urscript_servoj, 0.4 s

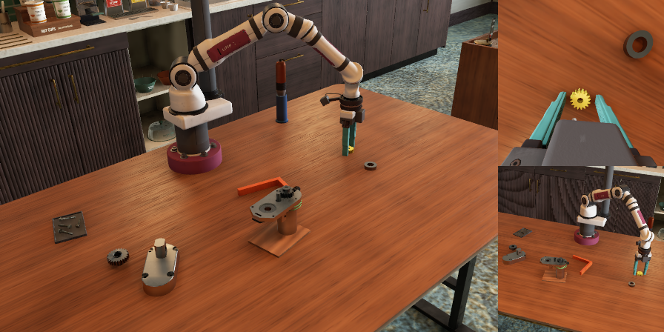R joints -54 57 78 -14 53 16, 288 393 14, 0 0 -100, 39 -92 0, 50. Camera 1208 -676 737, -70 52 -49, 61 79 -5
servoj([-0.9408, 0.9863, 1.3565, -0.2473, 0.9277, 0.2873])
rq_move(95)

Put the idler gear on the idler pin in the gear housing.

servoj([-0.9395, 0.9902, 1.3494, -0.2462, 0.9362, 0.2806])
rq_move(255)
